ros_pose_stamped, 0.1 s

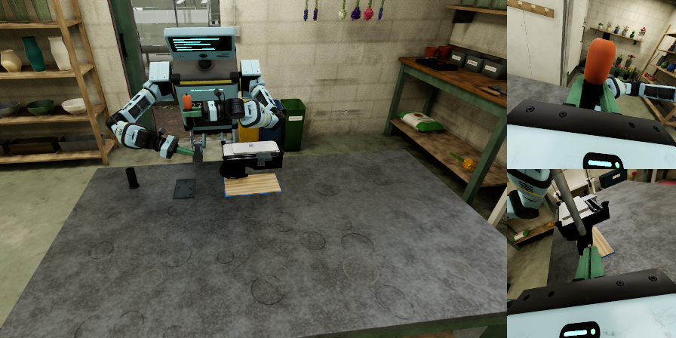R 587 -73 947, 16 94 -29, 98 -19 -6, 2. L 589 -72 1137, 9 -100 1, -100 -9 0, 29. Base. Camera 1752 76 1593, -84 9 -54, 11 99 0
right_pose: {position: {x: 0.5871, y: -0.0731, z: 0.9471}, orientation: {x: -0.631, y: -0.496, z: -0.443, w: 0.399}}
right_gripper: {position: 0.0017}
left_pose: {position: {x: 0.5887, y: -0.0719, z: 1.1370}, orientation: {x: 0.520, y: -0.476, z: 0.524, w: 0.477}}
left_gripper: {position: 0.0290}
base: {forward: 0.0000, left: 0.0000, turn_left: 0.000}

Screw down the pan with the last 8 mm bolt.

right_pose: {position: {x: 0.5860, y: -0.0716, z: 0.9594}, orientation: {x: -0.610, y: -0.511, z: -0.460, w: 0.394}}
right_gripper: {position: 0.0000}
left_pose: {position: {x: 0.5882, y: -0.0715, z: 1.1376}, orientation: {x: 0.520, y: -0.476, z: 0.525, w: 0.478}}
left_gripper: {position: 0.0005}
base: {forward: -0.0001, left: -0.0002, turn_left: 0.000}
